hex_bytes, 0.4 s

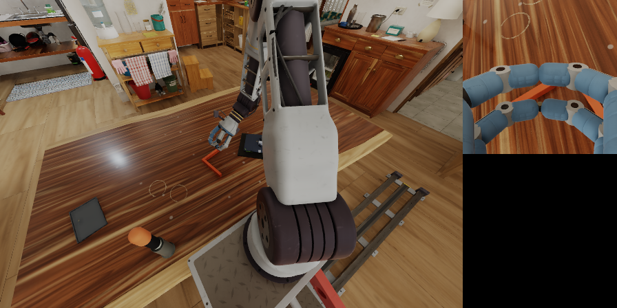R -82 505 467, -62 62 -48, -34 34 88, 0, tips 18 -7 130, 18 7 130, -18 8 131, -18 -9 130. Base. Head -34 50. Camera 1377, 0 77 64, 100 0 0

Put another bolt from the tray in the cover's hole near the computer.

5BB851507693A10831FFF800800800800800800800800800800800800800800800800800
